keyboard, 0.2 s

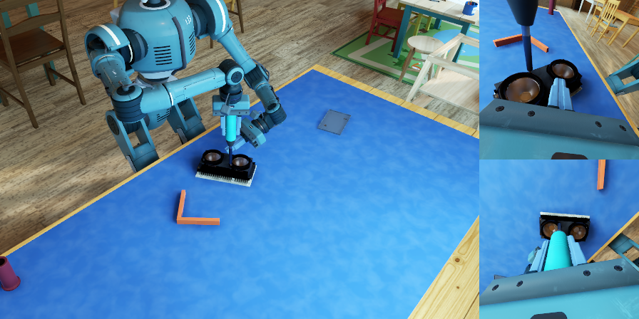R -15 851 1134, 0 100 -1, -100 0 -6, 34. L -21 983 1202, -78 41 -47, -51 0 86, 0. Base. Camera 1056, 1 65 76, 100 -2 0

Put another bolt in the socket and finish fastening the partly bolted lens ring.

R> f3 w1 x34 L> f3
